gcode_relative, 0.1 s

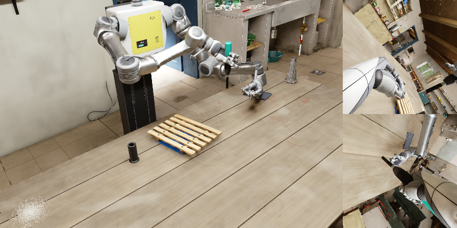R 715 96 354, 96 6 -26, -19 85 -50, 0, tips 25 83 120, 25 78 91, 6 49 78, -12 46 76. L 679 206 160, -15 -99 7, -98 16 8, 0, tips 19 -44 122, 20 -57 123, 7 -49 67, -11 -46 61. Base. Camera 1603 -912 876, -71 50 -50, 61 79 -7

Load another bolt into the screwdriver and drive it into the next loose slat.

T1 G91 G1 X6.6 Y9.5 Z0.4 A0.2 B-0.2 C-0.3 S0.0
T2 G91 G1 X2.9 Y-10.8 Z3.6 A-3.3 B-0.2 C-0.5 S0.0
